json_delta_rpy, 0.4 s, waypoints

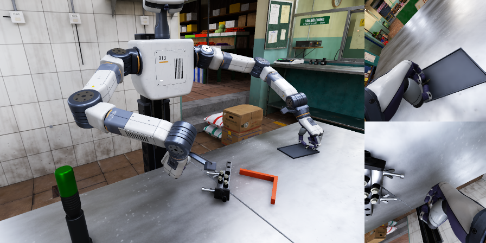R 474 -143 73, -60 71 -37, -15 -56 -81, 1, tips 18 35 106, 18 59 108, 7 43 74, -10 40 66, -21 39 60. L 568 456 4, 0 0 -100, -100 8 0, 6, tips 18 -31 107, 18 -62 108, 7 -44 74, -10 -40 66, -21 -39 59. Camera 1041 -486 474, -81 48 -35, 51 86 -2

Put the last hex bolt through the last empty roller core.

{"right": {"thumb": {"thumb_x": 0.0, "thumb_y": 0.1, "thumb_z": -0.1}, "middle": {"middle_x": 0.0, "middle_y": 0.1, "middle_z": -0.1}, "ring": {"ring_x": 0.0, "ring_y": 0.0, "ring_z": -0.4}, "little": {"little_x": 0.1, "little_y": -0.1, "little_z": -0.5}}, "left": {"position": {"x": 1.8, "y": 0.0, "z": -7.4}, "thumb": {"thumb_x": 0.1, "thumb_y": 0.7, "thumb_z": 0.4}, "middle": {"middle_x": 0.0, "middle_y": -0.1, "middle_z": 0.2}, "ring": {"ring_x": 0.0, "ring_y": 0.2, "ring_z": 0.0}, "little": {"little_x": 0.0, "little_y": -0.6, "little_z": 0.5}}}
